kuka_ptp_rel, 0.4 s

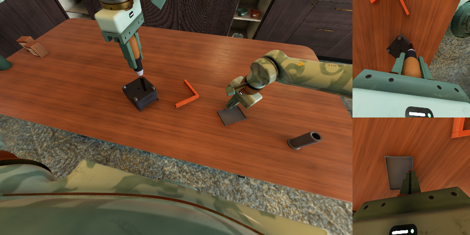R joints 104 36 -107 98 -113 77 -96, 538 -142 52, 6 13 -99, 68 72 14, 3. L joints 122 48 -89 112 151 -124 19, 462 210 265, 0 0 -100, -100 0 0, 34. Torso joints 225. Base. Head 14 60. Camera 181 16 480, 48 12 -87, 24 -97 0

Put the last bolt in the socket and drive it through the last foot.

R: PTP_REL {A1 -11.06, A2 4.01, A3 12.82, A4 6.29, A5 3.45, A6 -15.61, A7 21.63}
R: GRIP(0.0)
L: PTP_REL {A1 1.13, A2 -13.49, A3 -0.53, A4 -10.62, A5 0.22, A6 1.42, A7 1.94}
L: GRIP(0.4)
